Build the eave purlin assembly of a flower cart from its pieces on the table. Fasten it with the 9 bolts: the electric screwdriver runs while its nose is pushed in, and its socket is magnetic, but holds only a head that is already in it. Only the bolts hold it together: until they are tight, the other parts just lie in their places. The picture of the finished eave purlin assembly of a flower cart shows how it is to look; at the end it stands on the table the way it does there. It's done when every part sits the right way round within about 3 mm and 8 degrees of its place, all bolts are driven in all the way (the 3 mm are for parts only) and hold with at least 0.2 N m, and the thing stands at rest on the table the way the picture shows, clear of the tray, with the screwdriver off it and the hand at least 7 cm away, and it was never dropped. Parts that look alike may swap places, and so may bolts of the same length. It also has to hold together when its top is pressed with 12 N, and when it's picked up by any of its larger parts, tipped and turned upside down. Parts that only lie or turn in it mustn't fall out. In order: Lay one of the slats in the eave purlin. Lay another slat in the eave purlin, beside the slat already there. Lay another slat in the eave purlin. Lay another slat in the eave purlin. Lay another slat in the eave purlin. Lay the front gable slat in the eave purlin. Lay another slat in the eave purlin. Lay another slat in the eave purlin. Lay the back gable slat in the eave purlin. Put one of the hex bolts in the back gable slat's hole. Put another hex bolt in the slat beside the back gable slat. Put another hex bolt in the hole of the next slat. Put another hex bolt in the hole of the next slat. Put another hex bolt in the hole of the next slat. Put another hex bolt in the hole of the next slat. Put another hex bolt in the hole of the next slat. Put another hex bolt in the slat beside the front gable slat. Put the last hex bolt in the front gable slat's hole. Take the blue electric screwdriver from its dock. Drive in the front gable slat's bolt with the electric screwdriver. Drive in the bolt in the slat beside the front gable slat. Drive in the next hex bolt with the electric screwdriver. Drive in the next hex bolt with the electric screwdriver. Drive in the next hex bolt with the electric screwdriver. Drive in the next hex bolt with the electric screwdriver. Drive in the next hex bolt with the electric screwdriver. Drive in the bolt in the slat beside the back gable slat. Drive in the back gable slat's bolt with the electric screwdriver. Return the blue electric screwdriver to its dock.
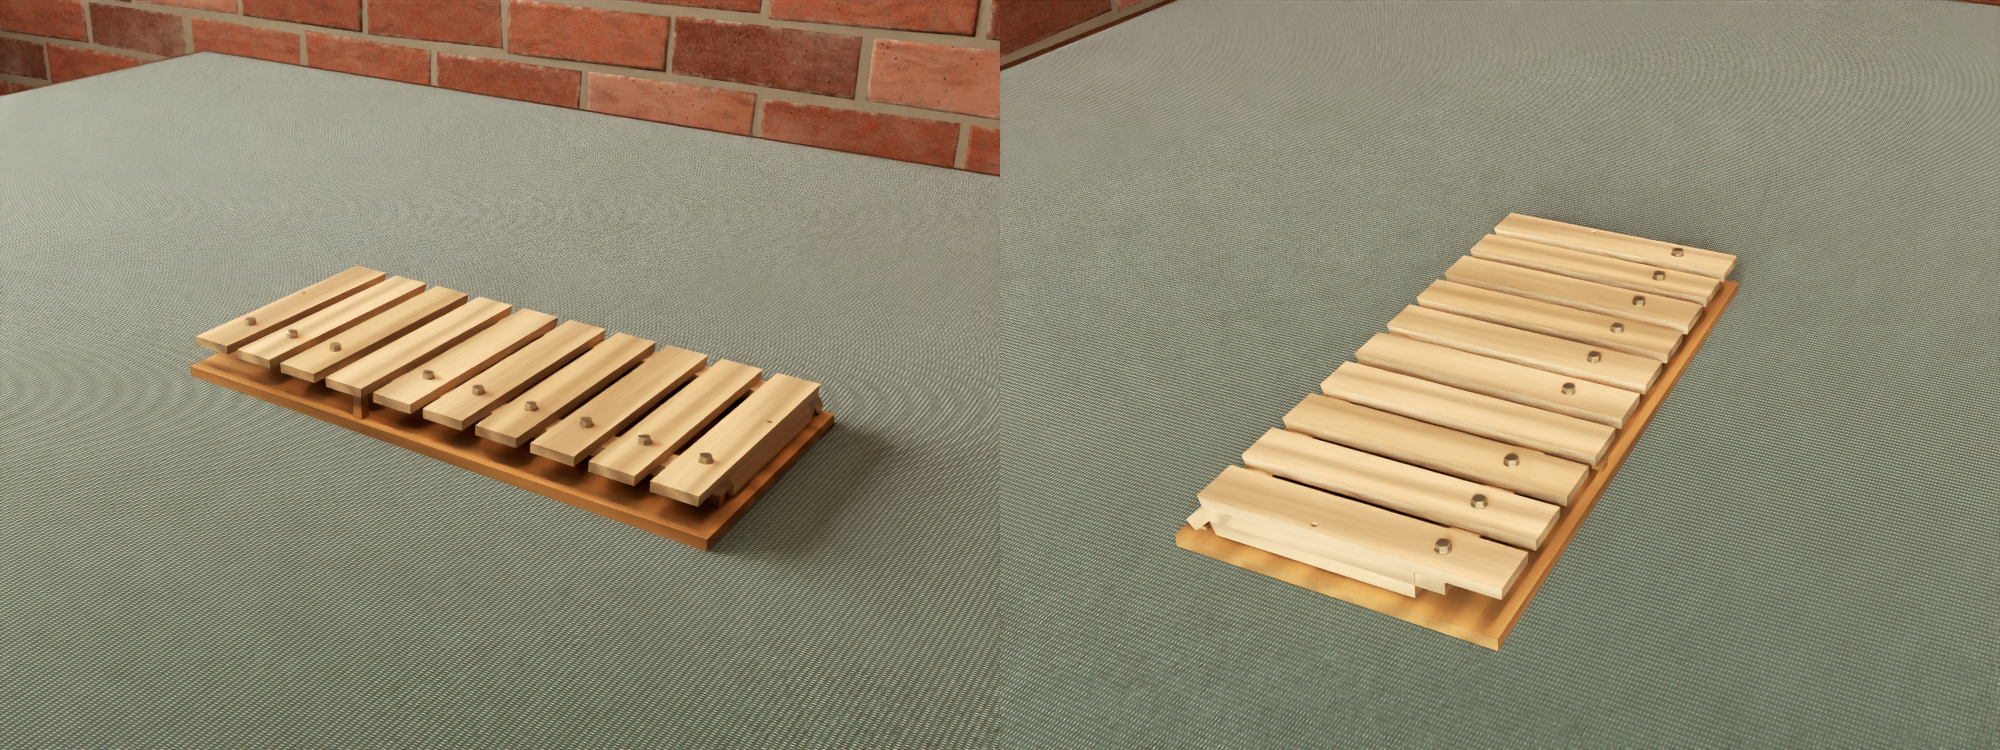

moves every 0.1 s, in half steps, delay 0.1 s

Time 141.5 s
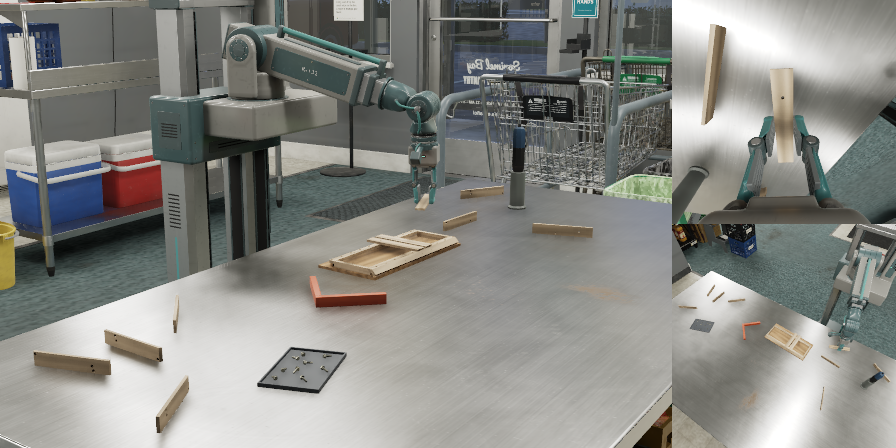C514 R551630820503600503405501532023e528567830

R453488373506584501500
R455490372506584501500
R460492372507584503500
R462494373507584503500
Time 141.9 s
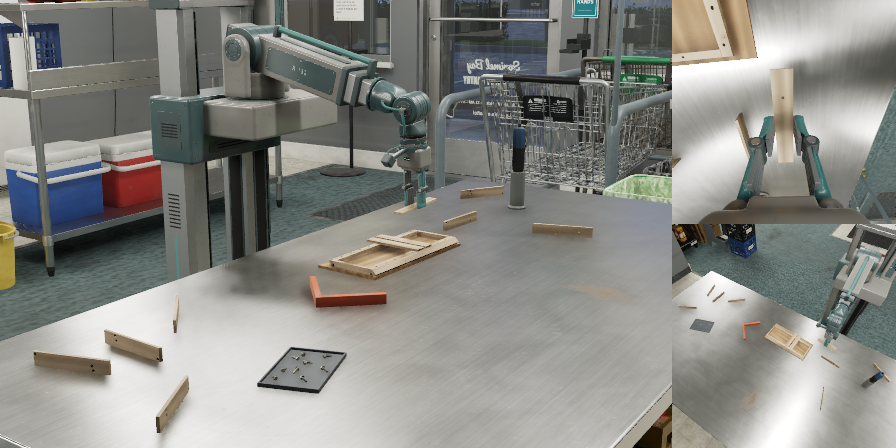C514 R543628800505600506430499571023e522565813

R464496376507584503500
R464496378509584504500
R462498382509584504500
R458500380509584504500
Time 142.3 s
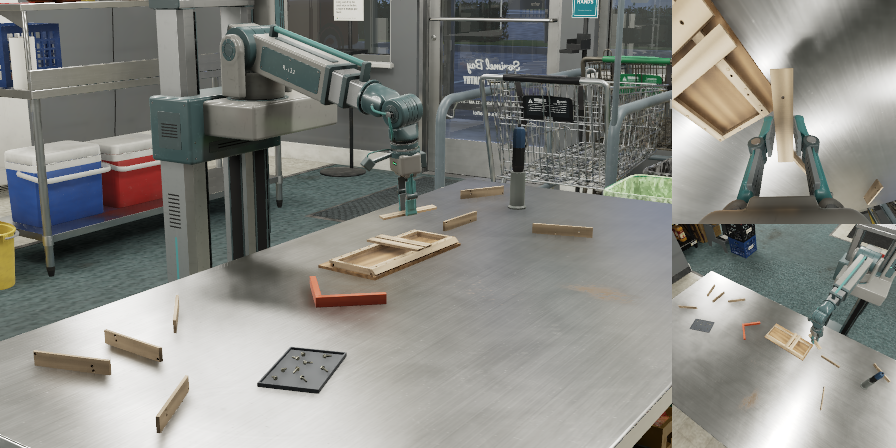C514 R537627780507599508470494595023e517565795

R457502377508584506500
R456504374510584507500
R456506374510582507500
R460508381511578505500
